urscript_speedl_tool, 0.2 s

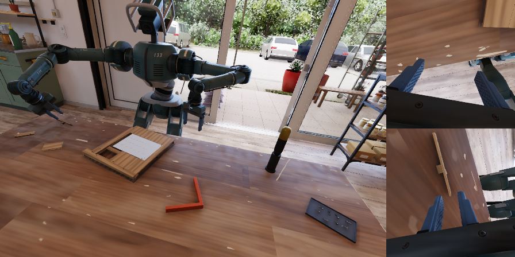R -694 479 854, 22 85 47, 36 -52 78, 26. L 34 455 803, 0 100 -1, -79 0 61, 88. Base. Camera 563, 4 51 86, 100 -8 0

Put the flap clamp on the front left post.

speedl(in_tool([0.000, 0.000, 0.000, 0.00, 0.00, 0.00]), a=5) # right
rq_move(195) # right
speedl(in_tool([0.000, 0.000, 0.000, 0.00, 0.00, 0.00]), a=5) # left
rq_move(51) # left
set_base([0.001, -0.050, 0.00])
